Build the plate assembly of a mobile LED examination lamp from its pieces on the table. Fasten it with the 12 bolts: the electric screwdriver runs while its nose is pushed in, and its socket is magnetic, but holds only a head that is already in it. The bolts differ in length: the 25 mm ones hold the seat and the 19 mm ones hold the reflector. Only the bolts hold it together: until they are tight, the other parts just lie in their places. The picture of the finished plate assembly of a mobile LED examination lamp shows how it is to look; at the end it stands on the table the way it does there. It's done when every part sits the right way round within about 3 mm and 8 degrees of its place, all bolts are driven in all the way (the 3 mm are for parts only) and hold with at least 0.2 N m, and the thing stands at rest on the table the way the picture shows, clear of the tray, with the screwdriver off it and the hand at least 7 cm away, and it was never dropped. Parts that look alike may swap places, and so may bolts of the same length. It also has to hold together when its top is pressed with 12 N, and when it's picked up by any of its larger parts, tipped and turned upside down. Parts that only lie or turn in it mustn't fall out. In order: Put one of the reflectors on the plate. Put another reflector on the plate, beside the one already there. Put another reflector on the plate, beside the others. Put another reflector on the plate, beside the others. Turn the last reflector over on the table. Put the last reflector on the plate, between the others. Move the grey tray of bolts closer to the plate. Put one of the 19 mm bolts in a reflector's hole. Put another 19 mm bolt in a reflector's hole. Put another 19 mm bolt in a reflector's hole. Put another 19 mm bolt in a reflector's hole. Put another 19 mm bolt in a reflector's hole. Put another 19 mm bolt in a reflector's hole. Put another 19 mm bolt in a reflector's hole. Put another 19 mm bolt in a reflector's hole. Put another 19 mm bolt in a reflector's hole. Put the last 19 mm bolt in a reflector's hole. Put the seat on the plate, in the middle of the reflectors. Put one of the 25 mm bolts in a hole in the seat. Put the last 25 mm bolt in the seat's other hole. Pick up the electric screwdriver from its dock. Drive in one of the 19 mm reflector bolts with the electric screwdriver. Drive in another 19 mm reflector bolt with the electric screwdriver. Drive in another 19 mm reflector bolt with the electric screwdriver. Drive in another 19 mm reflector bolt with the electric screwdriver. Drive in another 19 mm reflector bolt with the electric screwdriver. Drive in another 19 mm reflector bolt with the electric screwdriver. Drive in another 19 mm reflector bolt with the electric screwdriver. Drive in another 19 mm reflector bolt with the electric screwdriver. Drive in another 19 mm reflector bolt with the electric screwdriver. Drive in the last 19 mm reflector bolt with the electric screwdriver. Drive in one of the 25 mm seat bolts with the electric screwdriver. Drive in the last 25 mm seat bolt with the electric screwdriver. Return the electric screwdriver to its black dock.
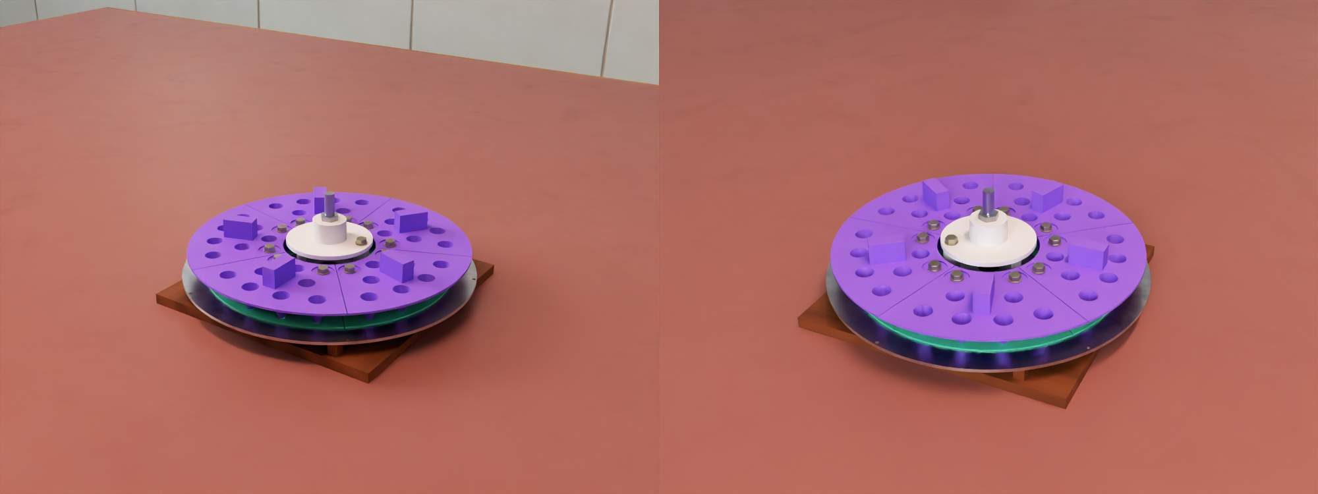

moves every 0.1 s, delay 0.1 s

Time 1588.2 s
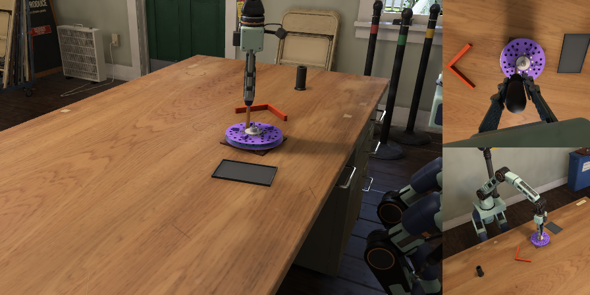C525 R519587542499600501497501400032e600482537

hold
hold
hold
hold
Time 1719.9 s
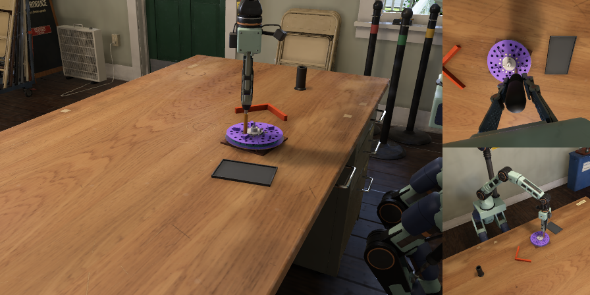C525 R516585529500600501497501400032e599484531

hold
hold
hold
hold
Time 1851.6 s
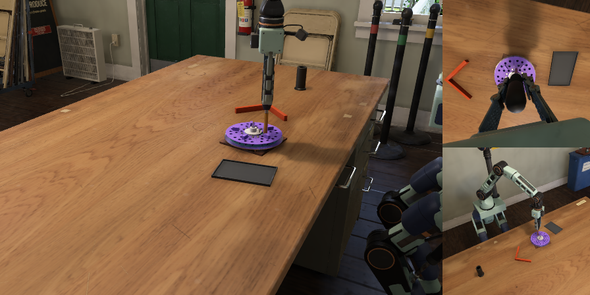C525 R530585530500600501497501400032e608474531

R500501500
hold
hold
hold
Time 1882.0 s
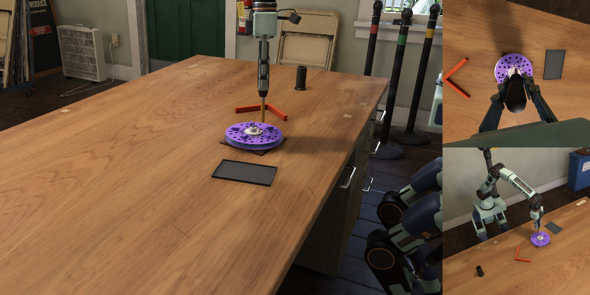C525 R527577534501600493497493400032e608475537

R492499494508500501500
R495504497504500501500
R497506500
hold
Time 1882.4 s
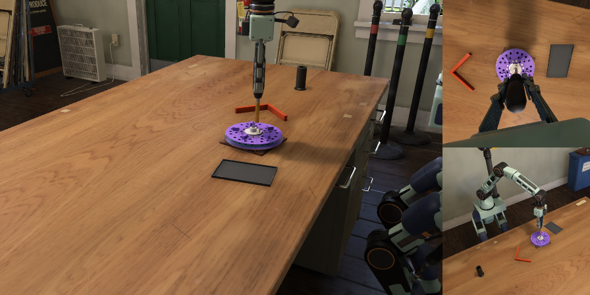C525 R524579533500600501496501400032e606476533

R500501500
hold
hold
hold
hold
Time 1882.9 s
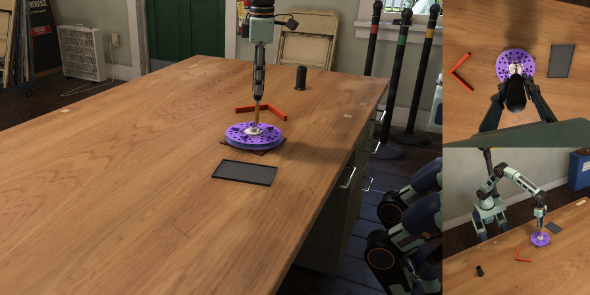C525 R524579533500600501496501400032e606476533

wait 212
R501499500
R502501499
R503502499
R505503498
R506503498
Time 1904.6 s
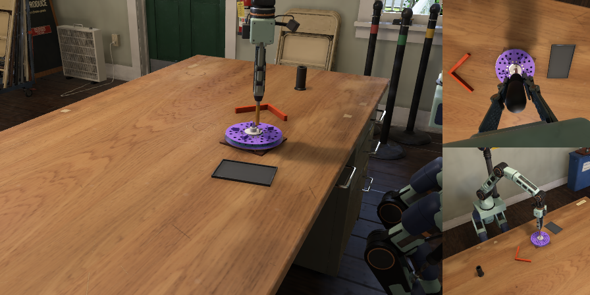C525 R525580532500600501496501400032e606476533

R504503498
R502502499
R501502500
R500502500
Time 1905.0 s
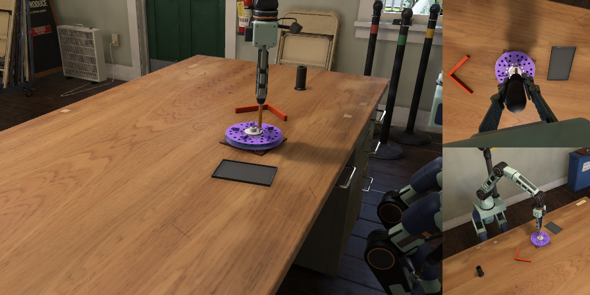C525 R526582532500600501497501400032e607475532

R500501500
R500500500
R501500500
hold
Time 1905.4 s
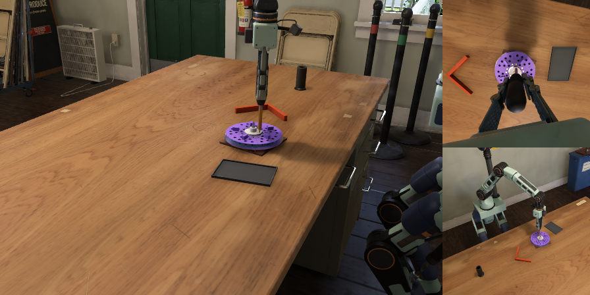C525 R526583532500600501497501400032e606476532

R500500500
hold
R500500500
hold
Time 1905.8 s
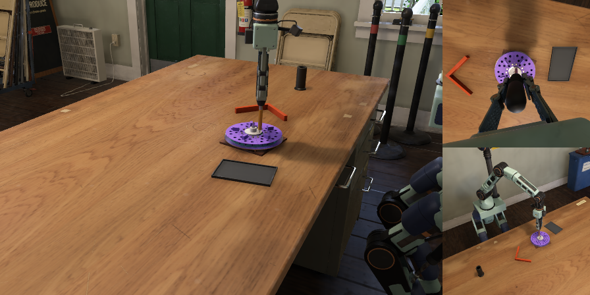C525 R526583532500600501497501400032e606476532

hold
R500500500
R501501500
hold
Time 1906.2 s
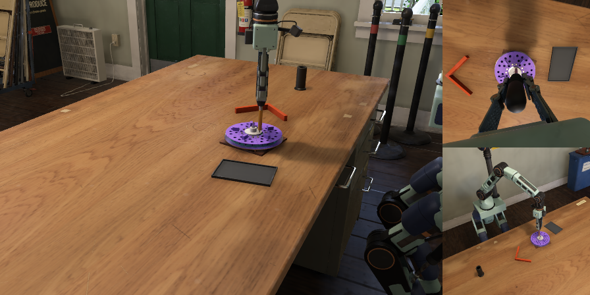C525 R527583532500600501497501400032e606476532

R500500500
hold
hold
hold
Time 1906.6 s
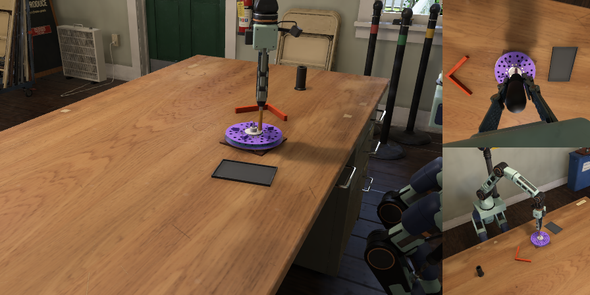C525 R527583532500600501497501400032e606476532

hold
hold
hold
hold
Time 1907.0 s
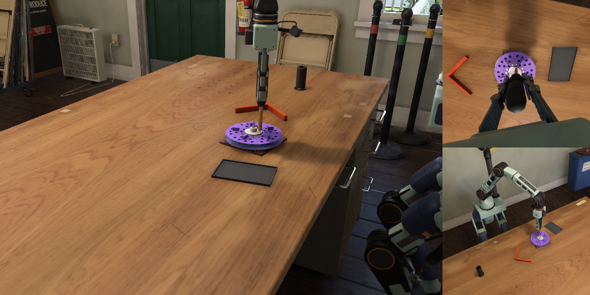C525 R527584532500600501497501400032e606476532

hold
hold
hold
hold
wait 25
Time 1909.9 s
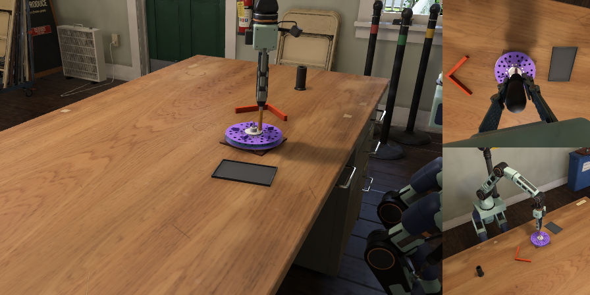C525 R527584532500600501497501400032e606476532

hold
hold
hold
hold
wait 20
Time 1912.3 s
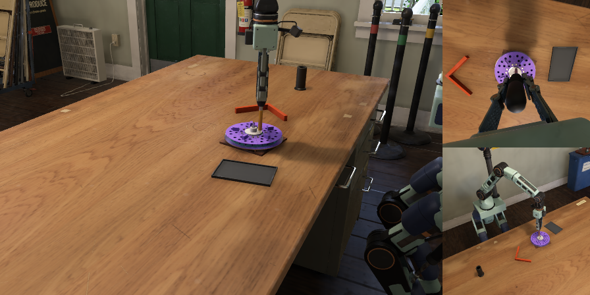C525 R527584532500600501497501400032e606476532

hold
hold
hold
hold
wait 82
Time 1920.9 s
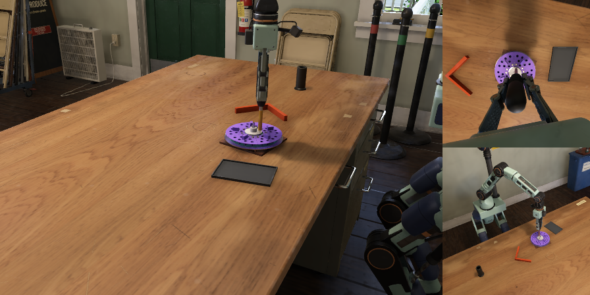C525 R527584532500600501497501400032e606476532

hold
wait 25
R500499500
R501498500
R501498501
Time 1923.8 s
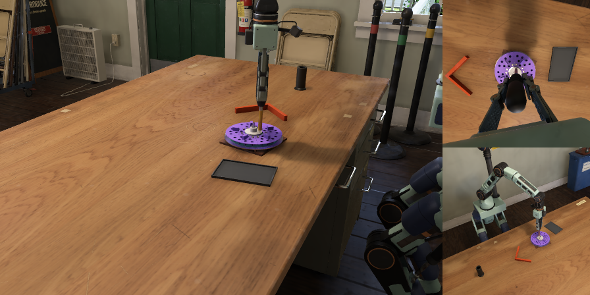C525 R527583532500600501497501400032e606476532

R501498501
hold
hold
R500500500
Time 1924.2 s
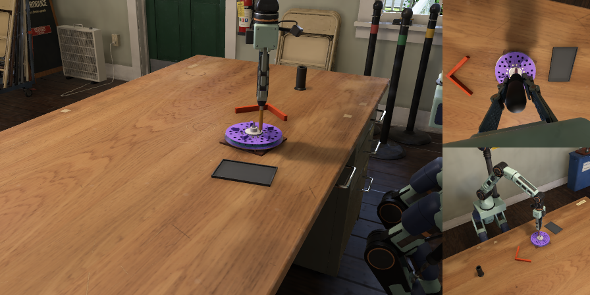C525 R527583532500600501497501400032e607475533

hold
hold
hold
hold
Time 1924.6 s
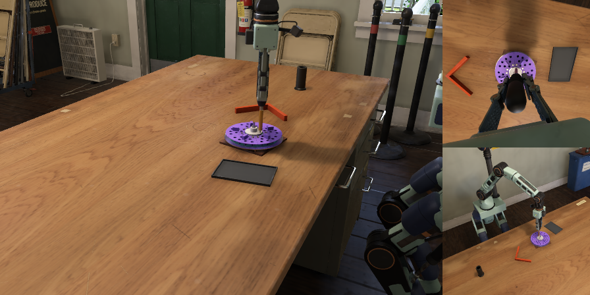C525 R527583532500600501497501400032e607475533

R500500500
R500501500
hold
hold
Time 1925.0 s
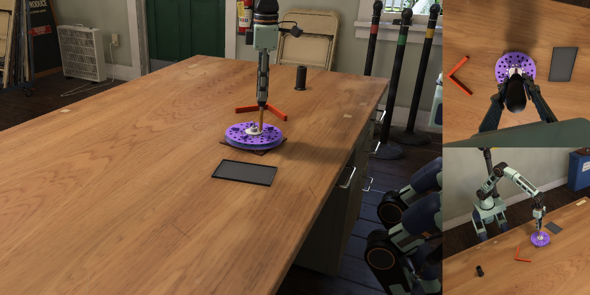C525 R527584532500600501497501400032e606476533

hold
hold
hold
hold
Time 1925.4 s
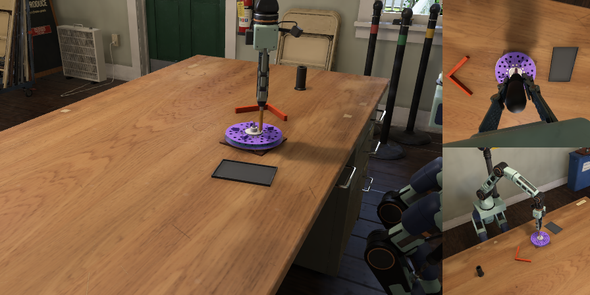C525 R527584532500600501497501400032e606476532

hold
hold
hold
hold
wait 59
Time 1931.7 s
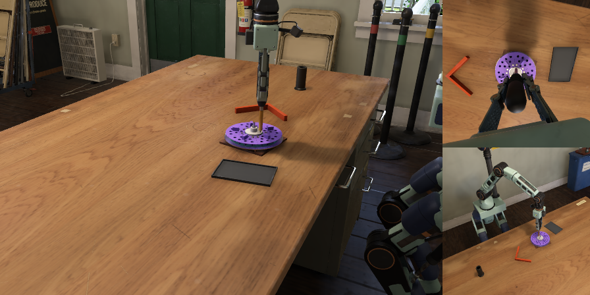C525 R527584532500600501497501400032e606476532

hold
hold
hold
hold
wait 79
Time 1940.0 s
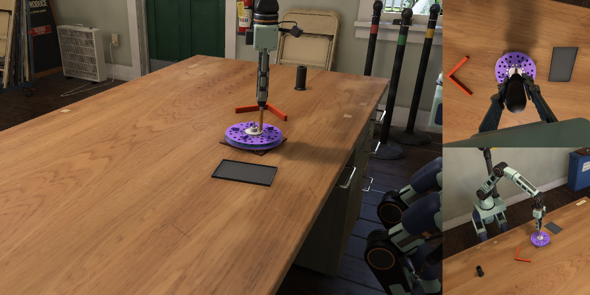C525 R527584532500600501497501400032e606476533

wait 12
R500501500
R500502500
R500504500
R500505500
R501505500
R501505500
hold
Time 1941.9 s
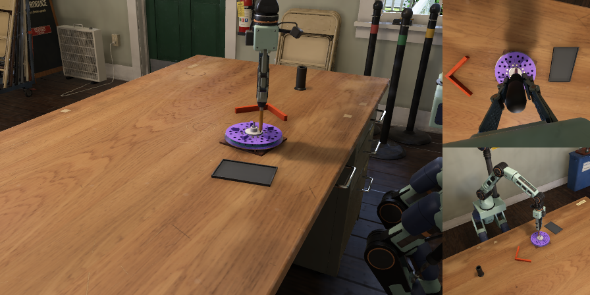C525 R527584532499600501497501400032e606476533

hold
R500504500
hold
hold
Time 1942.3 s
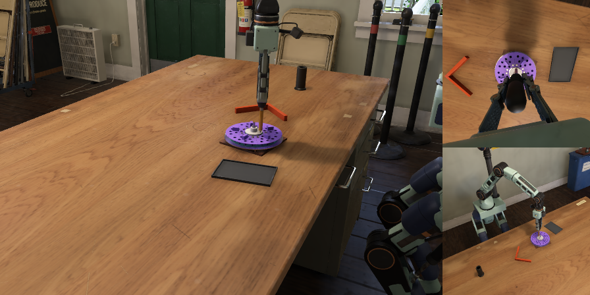C525 R527584532500600501497501400032e606476533

hold
hold
R500505500
hold
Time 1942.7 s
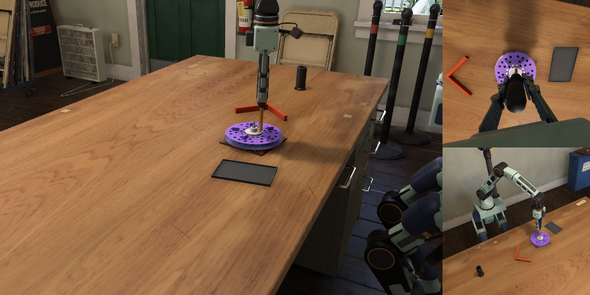C525 R527585532500600501497501400032e606476533

hold
hold
hold
hold
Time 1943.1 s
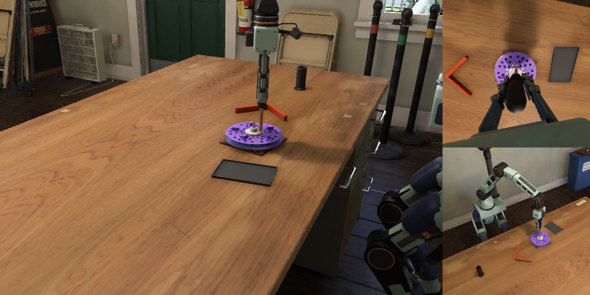C525 R527585532500600501497501400032e606476533

hold
hold
hold
R501504501
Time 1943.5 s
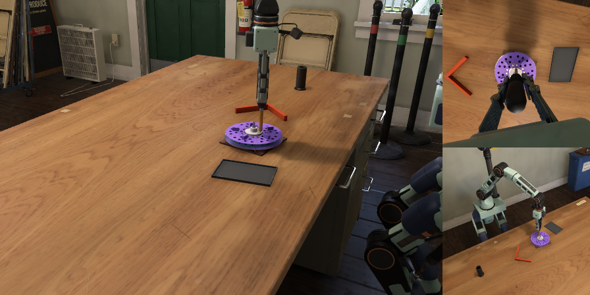C525 R527585532500600501497501400032e606476533

hold
hold
R500505500500500499500
hold
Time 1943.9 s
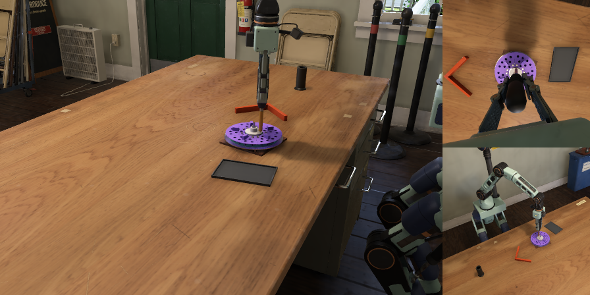C525 R527585532500600500497500400032e606476533

hold
hold
hold
hold
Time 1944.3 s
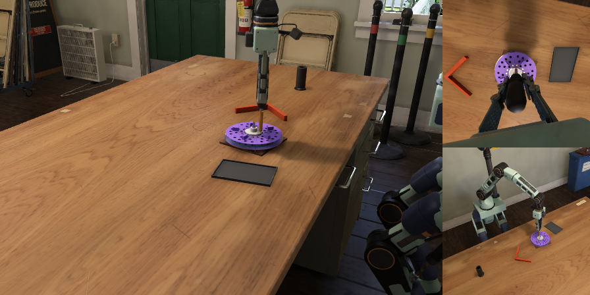C525 R527585532500600501497501400032e606476533

hold
hold
hold
R500504500
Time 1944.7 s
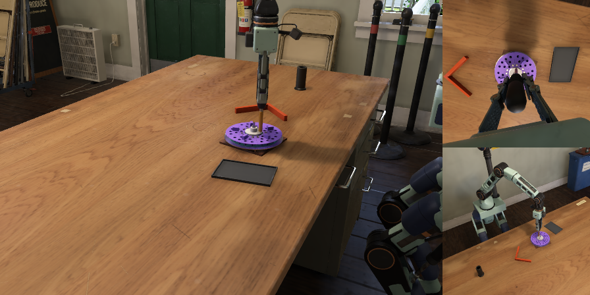C525 R527585532500600501497500400032e606476533

hold
hold
hold
hold
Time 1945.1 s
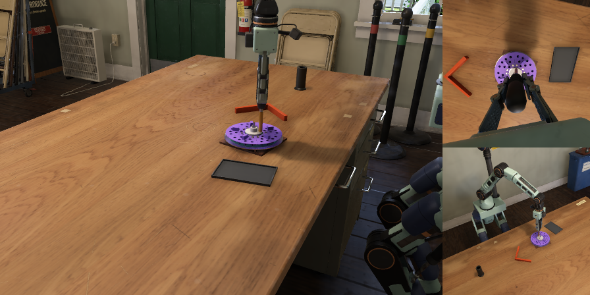C525 R527585532500600501497501400032e606476533

R501504500
hold
hold
R500504500
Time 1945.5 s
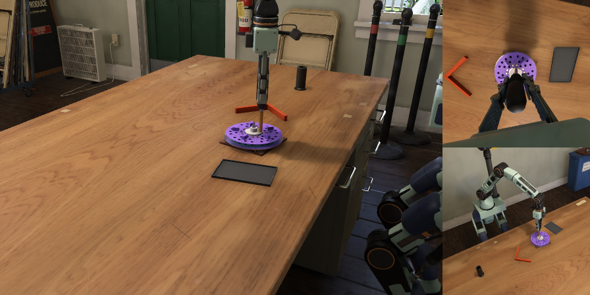C525 R527585532500600501497501400032e606476533

hold
hold
hold
hold
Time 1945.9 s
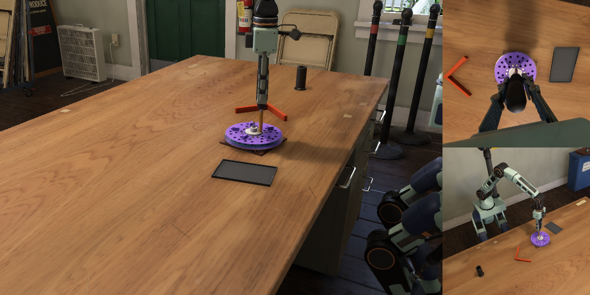C525 R527586532500600501497501400032e605476533

hold
hold
R501504500
hold
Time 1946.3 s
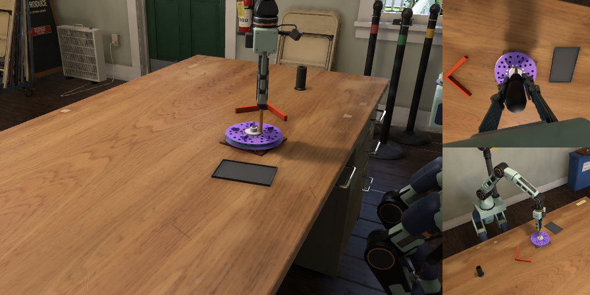C525 R527586532500600501497501400032e605476533

hold
hold
hold
R501504499
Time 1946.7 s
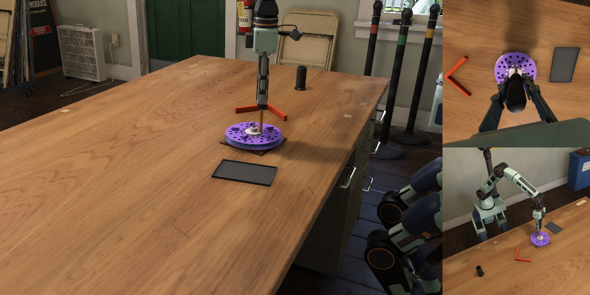C525 R527586532500600501497501400032e606476533

hold
hold
hold
hold
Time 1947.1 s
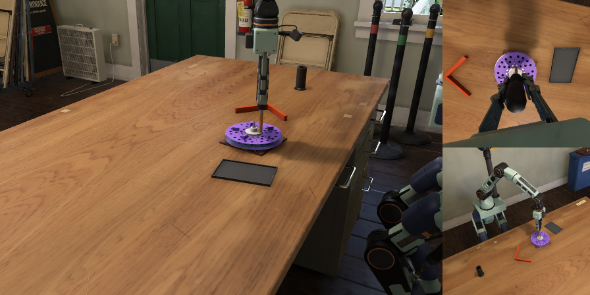C525 R527586532500600501497501400032e606476533

hold
hold
R501501500
R501499500
hold
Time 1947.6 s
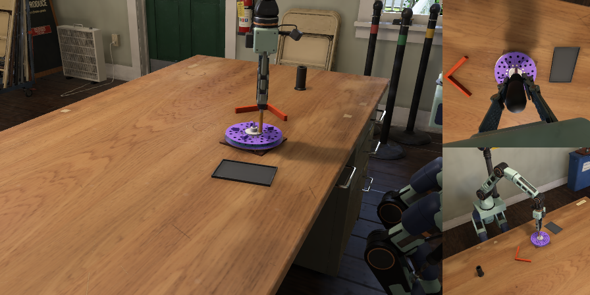C525 R527585532500600501497501400032e606476533

hold
hold
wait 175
R500501499
R500501501498500500500
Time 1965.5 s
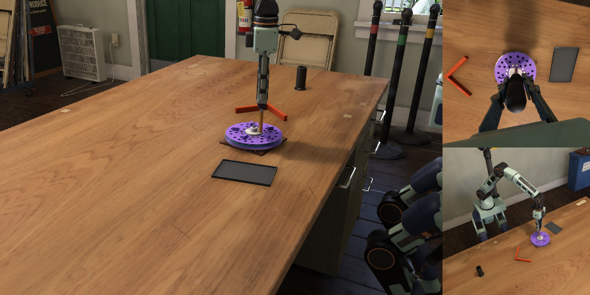C525 R527585532500600501497501400032e606476533

R500501505494500500500
R500501510489500499500
R500503514485500499500
R500504517483500499500
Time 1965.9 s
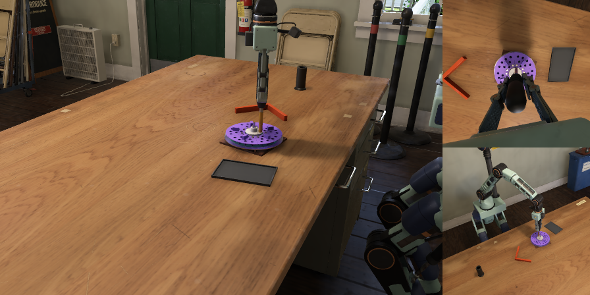C525 R527585535500599489497489401032e605477542

R499505517483500499500
R499507516484500499500
R499506513487500499500
R499505509492500499500
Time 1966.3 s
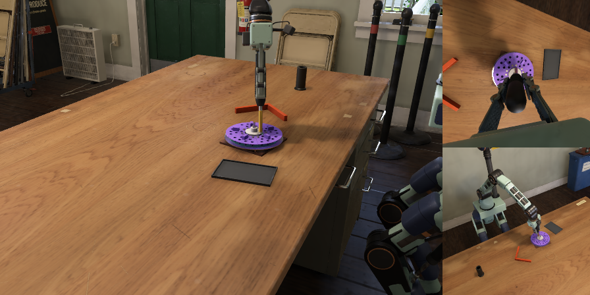C525 R526587543502593463496463407032e602484557

R500503504497500500500
R500500501
R501497500
R500490499503500500500
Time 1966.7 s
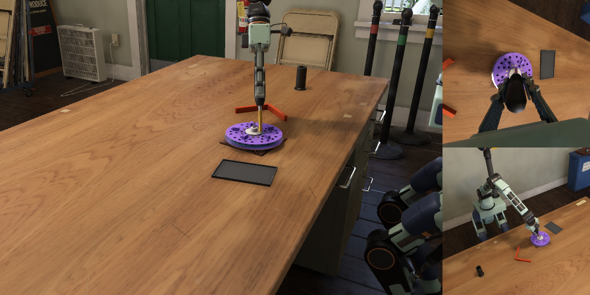C525 R526588544502591458496458409032e602485559

R501476493509500500500
R500470487515499500500
R497479486517499501500
R493491490517500501500
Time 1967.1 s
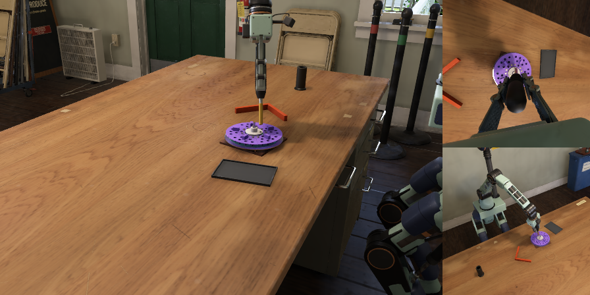C525 R526579541501596473497473404032e606477548

R489497495517500501500
R487497498515500501500
R488497501511500501500
R491501503507500501500
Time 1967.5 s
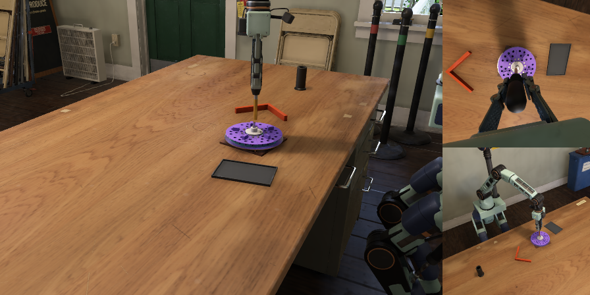C525 R522577539500600496497496400032e604478538

R495510503
R497514502501500500500
R499509501
R500502499
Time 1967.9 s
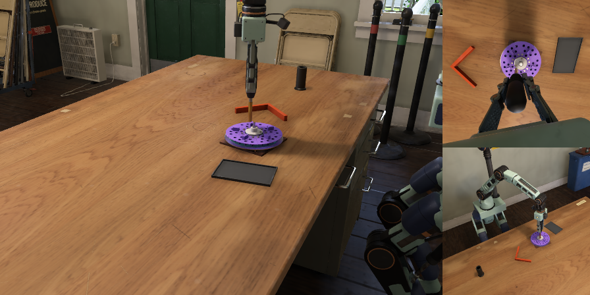C525 R519582540500600500497500400032e602480537

hold
hold
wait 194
R501499500
R502499499
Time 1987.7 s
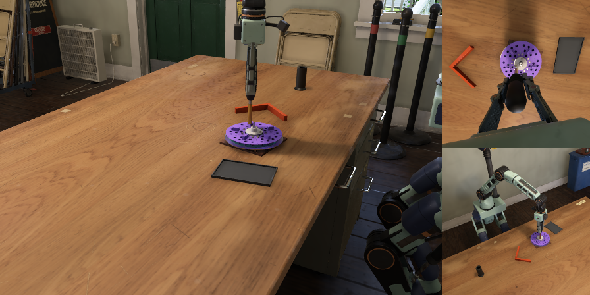C525 R519582540500600500497500400032e602480537

R504499498
R506500498
R506500499
R504499499
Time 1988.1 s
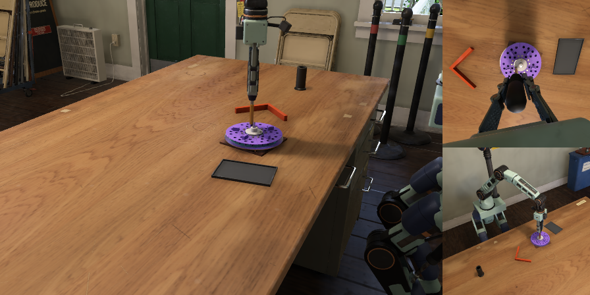C525 R521582539500600500497500400032e603479536

R502500499
R500501499
R500501500
R500501500
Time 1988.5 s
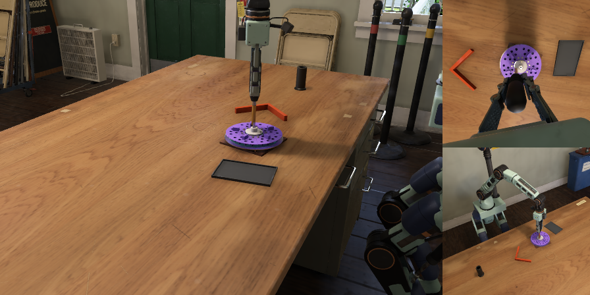C525 R522583539500600500497500400032e603479536

hold
hold
hold
R500500500
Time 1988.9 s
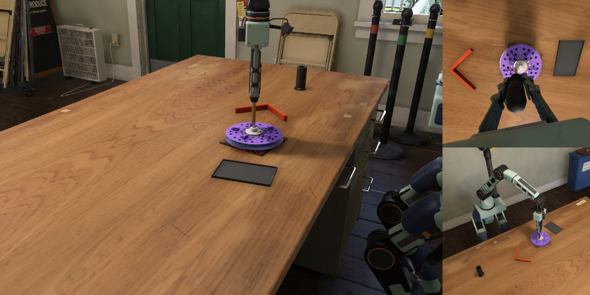C525 R522583539500600500497500400032e603479536

R501501501
hold
R500502500
R500503500
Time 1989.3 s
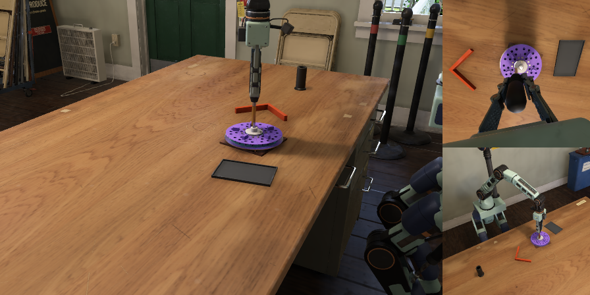C525 R522583539500600500497500400032e603479537

hold
hold
hold
hold
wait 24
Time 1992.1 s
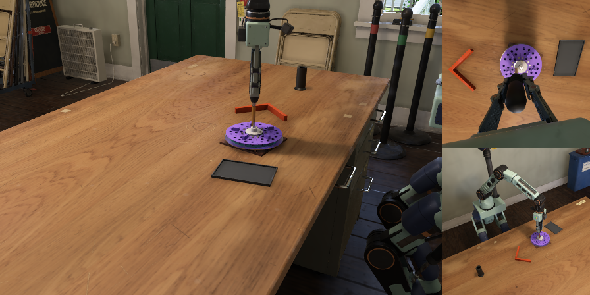C525 R522583539500600500497500400032e603479536

hold
hold
hold
hold
hold
